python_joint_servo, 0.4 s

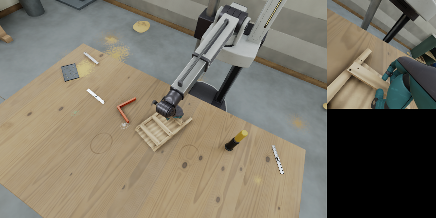R joints 7 76 193 6 -109 -166, 596 -61 27, 4 -4 -100, -94 34 -6, 5, tips 17 29 104, 18 66 105, 7 33 75, -8 30 68, -17 31 61. Torso joints 660. Base. Camera 1122 92 943, -50 -21 -84, -48 87 7
arm.servo_j([0.116, 1.319, 0.193, 0.110, -1.899, -2.899])
arm.gripper.move(0.005)
arm.move_thumb(0.017, 0.029, 0.104)
arm.move_index(0.018, 0.066, 0.105)
arm.move_middle(0.007, 0.033, 0.075)
arm.move_ring(-0.008, 0.030, 0.068)
arm.move_little(-0.017, 0.031, 0.061)
torso.move(0.660)
base.move(0.000, 0.000, 0.000)

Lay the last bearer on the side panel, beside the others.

arm.servo_j([0.078, 1.316, 0.190, 0.043, -1.892, -2.847])
arm.gripper.move(0.002)
arm.move_thumb(0.018, 0.031, 0.102)
arm.move_index(0.019, 0.062, 0.104)
arm.move_ring(-0.008, 0.030, 0.067)
